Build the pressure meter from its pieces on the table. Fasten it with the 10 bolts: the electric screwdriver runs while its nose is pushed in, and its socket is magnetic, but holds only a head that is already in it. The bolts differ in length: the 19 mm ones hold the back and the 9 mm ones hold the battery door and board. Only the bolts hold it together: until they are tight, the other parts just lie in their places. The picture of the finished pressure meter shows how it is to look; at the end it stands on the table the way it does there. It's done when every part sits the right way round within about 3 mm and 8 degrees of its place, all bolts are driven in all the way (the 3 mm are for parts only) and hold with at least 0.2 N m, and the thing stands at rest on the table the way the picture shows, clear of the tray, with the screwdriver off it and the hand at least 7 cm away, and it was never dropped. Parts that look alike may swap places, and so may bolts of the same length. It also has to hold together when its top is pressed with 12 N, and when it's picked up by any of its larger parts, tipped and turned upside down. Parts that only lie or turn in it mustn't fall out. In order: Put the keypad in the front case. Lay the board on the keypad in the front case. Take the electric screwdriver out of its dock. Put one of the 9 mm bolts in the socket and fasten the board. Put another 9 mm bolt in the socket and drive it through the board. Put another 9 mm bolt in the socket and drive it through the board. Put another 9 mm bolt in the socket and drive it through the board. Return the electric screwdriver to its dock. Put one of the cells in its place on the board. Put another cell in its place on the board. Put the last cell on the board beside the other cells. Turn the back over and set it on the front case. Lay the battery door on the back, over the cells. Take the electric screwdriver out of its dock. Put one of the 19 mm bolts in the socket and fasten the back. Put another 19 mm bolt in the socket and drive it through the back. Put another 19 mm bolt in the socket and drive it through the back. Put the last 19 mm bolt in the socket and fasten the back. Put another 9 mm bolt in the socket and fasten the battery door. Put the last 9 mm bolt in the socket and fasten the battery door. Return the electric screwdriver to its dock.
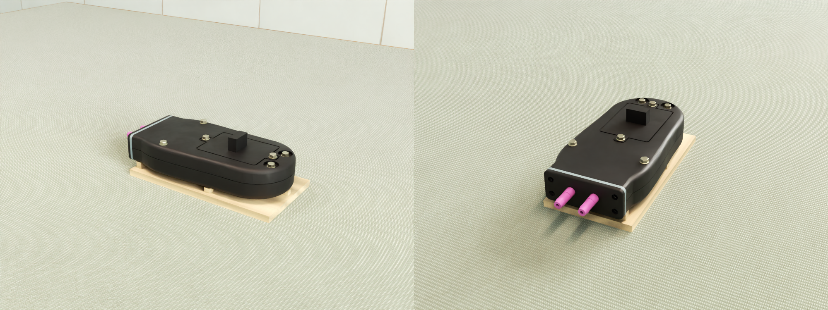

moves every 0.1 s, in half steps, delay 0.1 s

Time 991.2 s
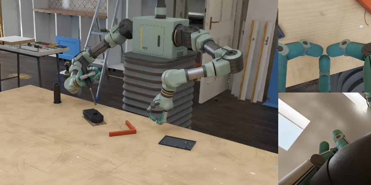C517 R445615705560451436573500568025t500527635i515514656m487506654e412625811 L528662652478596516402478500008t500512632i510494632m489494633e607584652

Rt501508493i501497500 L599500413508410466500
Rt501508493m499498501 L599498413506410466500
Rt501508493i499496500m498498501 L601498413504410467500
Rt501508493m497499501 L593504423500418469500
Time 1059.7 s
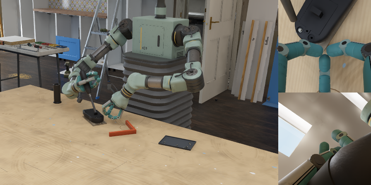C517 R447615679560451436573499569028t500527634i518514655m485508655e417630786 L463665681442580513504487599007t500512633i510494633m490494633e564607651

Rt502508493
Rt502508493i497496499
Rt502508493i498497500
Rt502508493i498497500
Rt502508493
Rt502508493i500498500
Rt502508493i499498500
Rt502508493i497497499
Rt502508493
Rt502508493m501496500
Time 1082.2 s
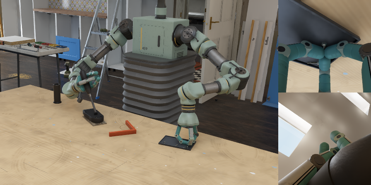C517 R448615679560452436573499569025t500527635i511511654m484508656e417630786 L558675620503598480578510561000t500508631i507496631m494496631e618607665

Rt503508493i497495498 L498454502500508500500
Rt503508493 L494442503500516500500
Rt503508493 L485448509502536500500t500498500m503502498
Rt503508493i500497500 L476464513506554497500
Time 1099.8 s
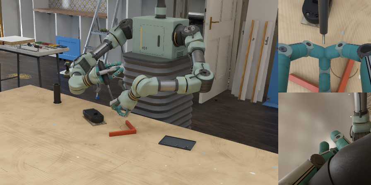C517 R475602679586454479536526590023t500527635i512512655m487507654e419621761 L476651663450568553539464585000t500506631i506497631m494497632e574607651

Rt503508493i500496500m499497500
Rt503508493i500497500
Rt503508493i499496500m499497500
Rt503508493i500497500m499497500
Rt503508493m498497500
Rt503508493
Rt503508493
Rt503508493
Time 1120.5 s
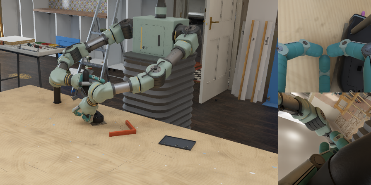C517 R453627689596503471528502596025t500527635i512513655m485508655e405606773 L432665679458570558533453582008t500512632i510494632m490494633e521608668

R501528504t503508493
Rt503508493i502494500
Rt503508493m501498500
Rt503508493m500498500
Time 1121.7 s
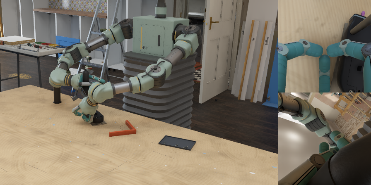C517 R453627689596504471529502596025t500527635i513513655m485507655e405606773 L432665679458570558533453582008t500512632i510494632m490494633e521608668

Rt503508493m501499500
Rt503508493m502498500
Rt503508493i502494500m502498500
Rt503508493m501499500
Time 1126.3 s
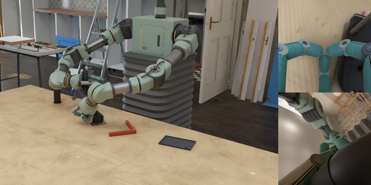C517 R451627697596492473528519594024t500527635i511511655m484509656e405611781 L431665679458570558533452582008t500512632i510494632m490494633e521608668

R491502557460498485500t503508493i501497500
R491504557460498485500t503508493
R492504553465498487500t503508493m500497500
R496502542471500489500t503508493m499497500
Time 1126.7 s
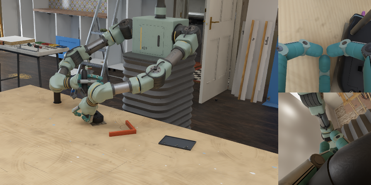C517 R449626705595482476530536589023t500527635i513512655m488507654e406614786 L431665679458570558533452582008t500512632i510494632m490494633e521609668

R500498529480500492500t503508493
R502492518t503508493
R502484512495498497500t503508493m498497500
R502474510t503508493
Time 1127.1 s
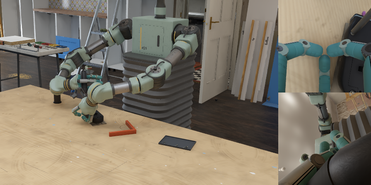C517 R448626709594475478531544584023t500527635i513512655m487507654e407616788 L431665679458570558533452582008t500512632i510494632m490494633e521609668

R500468512t503508493
R498462513t503508493m498497501
R498466513t503508493
R500474510t503508493m499496500
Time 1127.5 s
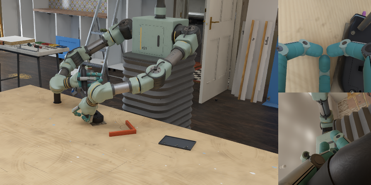C517 R448622711594474478531544584025t500527635i513512655m485508656e405614790 L431665679458570558533452582008t500512632i510494632m490494633e521609668

Rt503508493i498497500m499496500
Rt503508493
Rt503508493m499496500
Rt503508493i496495498
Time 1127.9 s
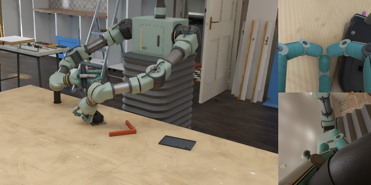C517 R447620712594474478531544584030t500527635i515514656m482510657e405614791 L431665679458570558533452582008t500512632i510494632m490494633e521609668

Rt503508493i494493498m502494499
Rt503508493i496494498
Rt503508493i499496499m503494498
Rt503508493
Rt503508493m501495499
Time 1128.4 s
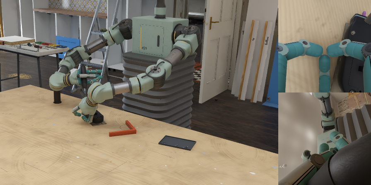C517 R447620712594474478531544584024t500527635i511512655m485508655e405614791 L431665679458570558533452582008t500512632i510494632m490494633e521609668

Rt503508493i500496500m501495498
Rt503508493
Rt503508493m501496499
Rt503508493i500496500m502495499
Rt503508493m502496499
Rt503508493m501496499
Rt503508493
Rt503508493i499495499
Rt503508493m499498500
Rt503508493m498498501
Rt503508493i499495499
Rt503508493m497498501
Rt503508493m496499501
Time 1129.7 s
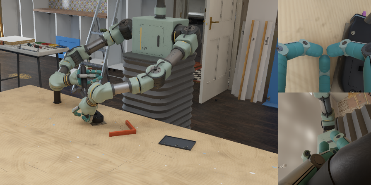C517 R447620712594474478531544584026t500527635i512512655m484508656e405614791 L431665679458570558533452582008t500512632i510494632m490494633e521609668

Rt503508493i499496500
Rt503508493m498498500
Rt503508493i499496500
Rt503508493
Rt503508493i500496499m500497499
Rt503508493i498496499m501497499
Rt503508493i499496499
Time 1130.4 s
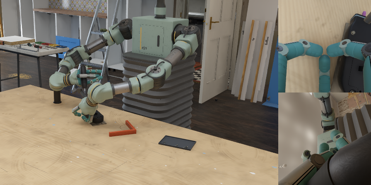C517 R447620712594474478531544584026t500527635i513512655m484509655e405614791 L431665679458570558533452582008t500512632i510494632m490494633e521609668

Rt503508493i499496499m501496500
Rt503508493
Rt503508493
Rt503508493i498496500m500496499
Rt503508493i500497500m499497500
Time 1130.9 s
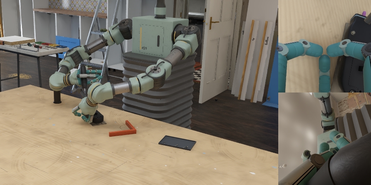C517 R447620712594474478531544584025t500527635i512512655m484509656e405614791 L431665679458570558533452582008t500512632i510494632m490494633e521609668

Rt503508493m500496499
Rt503508493
Rt503508493m502495499
Rt503508493
Rt503508493
Rt503508493
Rt503508493i500497500m500496499
Rt503508493
Rt503508493m500496499
Rt503508493
Rt503508493
Rt503508493m500496500
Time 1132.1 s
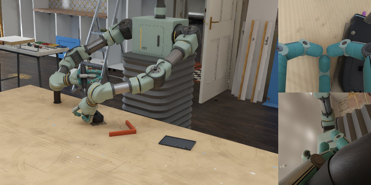C517 R447620712594474478531544584025t500527635i512512655m485508656e405614791 L431665679458570558533452582008t500512632i510494632m490494633e521609668

Rt503508493
Rt503508493i498496499m499496500
Rt503508493
Rt503508493
Rt503508493i499497500
Rt503508493
Rt503508493
Rt503508493i499496500
Rt503508493
Rt503508493i498495499
Rt503508493i496494498m500496499
Rt503508493
Rt503508493i499496499
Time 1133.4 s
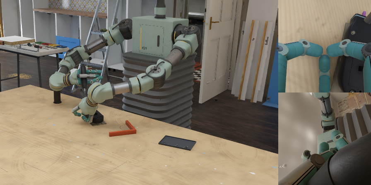C517 R447620712594474478531544584024t500527635i511512655m486507655e405614791 L431665679458570558533452582008t500512632i510494632m490494633e521609668

Rt503508493
Rt503508493
Rt503508493
Rt503508493
Rt503508493i501496500
Rt503508493
Rt503508493
Rt503508493
Rt503508493
Rt503508493
Rt503508493
Rt503508493
Rt503508493
Rt503508493
Rt503508493
Rt503508493
Rt503508493i501497500
Rt503508493
Rt503508493
Rt503508493
Rt503508493i500496500
Rt503508493
Rt503508493
Rt503508493m499497500
Rt503508493i498495500
Rt503508493
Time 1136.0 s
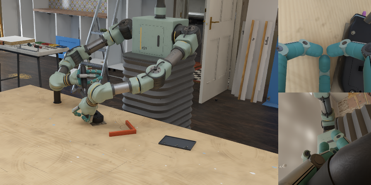C517 R447620712594474478531544584026t500527635i515513656m485508655e405614791 L431665679458570558533452582008t500512632i510494632m490494633e521609668

Rt503508493i500496500m499497500
Rt503508493i496494499
Rt503508493i497495499
Rt503508493m500497500
Rt503508493i497495499 L506494499
Rt503508493i499495499 L514484489
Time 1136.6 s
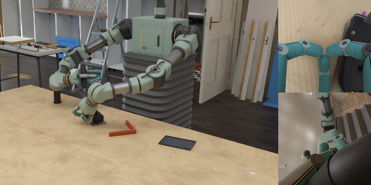C517 R447620712594474478531544584027t500527635i514513656m483509656e405614791 L431665679458570558533452582008t500512632i510494632m490494633e521609668

Rt503508493 L526472475500496498500
Rt503508493i500496499m502496499 L544460457502488491500
Rt503508493i498495499 L562458443507476482500
Rt503508493i498495499 L580468441514458467500
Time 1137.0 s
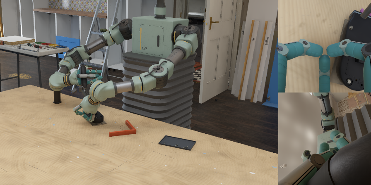C517 R447620712594474478531544584026t500527635i513512655m485509656e405614791 L436661673458571556527451583008t500512632i510494632m490494633e527606663

Rt503508493m500496500 L594480447519442451500
Rt503508493 L601490452521430441500
Rt503508493m500496500 L605494453523422438500e588490460
Rt503508493m503494498 L605496453523418438500
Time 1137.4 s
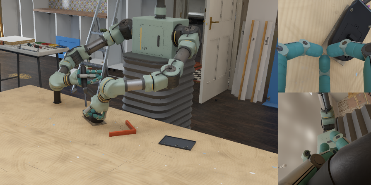C517 R447620712594474478531544584027t500527635i512512655m482510657e405614791 L450659665460577550486441579008t500512632i510494632m490494633e541604655

Rt503508493m505492498 L606496451521414441500
Rt503508493i500496500m507492497 L605496451521414443500
Rt503508493m500495499 L604498449520412445500
Rt503509493 L603498451518410448500
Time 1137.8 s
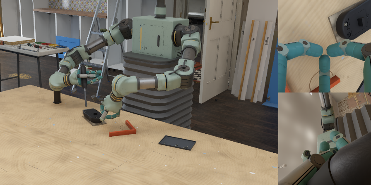C517 R447620712594474478531544584024t500527635i513512656m487507655e405614791 L466659657464583542437445555008t500512632i510494632m490494633e555602650

Rt503509493 L603500451519408449500
Rt503510491i499496499m497496499 L603500453517408452500
Rt503510491m497496499 L603502451515406454500e574494494
Rt503510491m497496499 L601502452514406457500
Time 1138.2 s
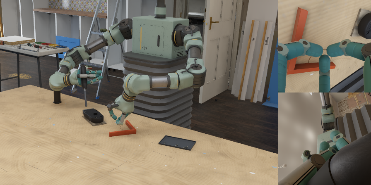C517 R448620712594474478531544584023t500526636i512512655m486508656e405614791 L481660649468589533408462512008t500512632i510494632m490494633e568600648

Rt503510491m497496498 L598502450512404459500
Rt503509492 L598502450513402461500
Rt504509492m501494497 L598500448511400463500
Rt504509493m496498499 L598500450510400466500
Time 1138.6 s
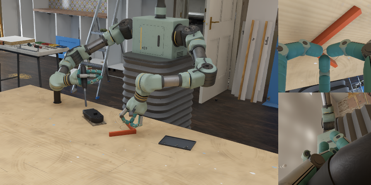C517 R448620712594474478531544584023t500527634i512512655m487506654e405614791 L496660641473593524409483462008t500512632i510494632m490494633e580599648

Rt504508493m494500501 L598500450508400468500
Rt503508493m492501501 L601500452506400470500
Rt503509492m497498501 L601502452505398475500
Rt503509492m493501501 L601502452504398477500
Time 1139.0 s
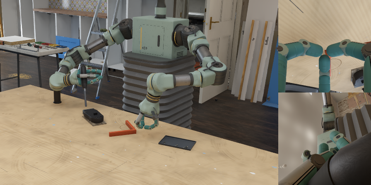C517 R448620712594474478531544584026t500527635i512512655m482508654e405614791 L511661632478596514440498420008t500512632i510494632m490494633e590597649

Rt504508493m501497500 L601504454502396479500
Rt503508493i501497500 L601502454500396482500
Rt504508493m503496500 L601500454501396484500
Rt503508493m502497500 L599498454499396486500
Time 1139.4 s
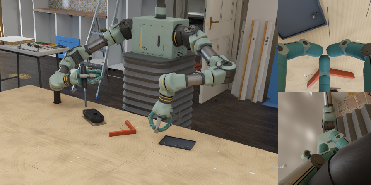C517 R448620712594474478531544584026t500527635i512512655m483508655e405614791 L527662625482598504490503400008t500512632i510494632m490494633e601596652

Rt504508493m502497500 L599498454498394490500
Rt504508493m500498500 L599500456495394493500
Rt504508493m501497500 L597502456495398493500
Rt504508493m503496499 L590508460493406495500
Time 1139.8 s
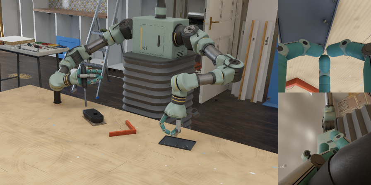C517 R448620712594474478531544584026t500527635i512512655m483509656e405614791 L542662617487599494544501410008t500512632i510494632m490494633e610595656

Rt504508493 L575516465495422497500
Rt504508493 L552528475495446497500
Rt504508493 L528534486
Rt504508493m502496499 L511526496
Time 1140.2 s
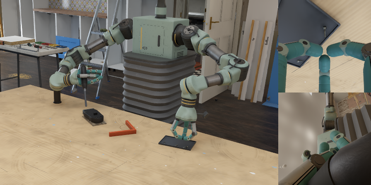C517 R448620712594475478531544584025t500527635i512512655m485508655e405614791 L552666612492599489572498431008t500512632i510494632m490494633e614596658

Rt504508493i501497501
Rt504508493 L500504502500500500500
Rt504508493m502496499
Rt504508493m502495499
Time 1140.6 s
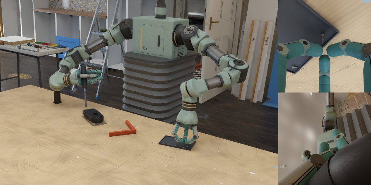C517 R448620712594474478531544584027t500527635i515514656m486508655e405614791 L552668612492599489573498432008t500512632i510494632m490494633e614597658

Rt504509493
Rt504508493i498495499
Rt503509492
Rt503510491
Rt504509492m501496500
Rt504509492
Rt504509492i499496499m501496500
Rt504509492m500496500
Rt504508493m503495499
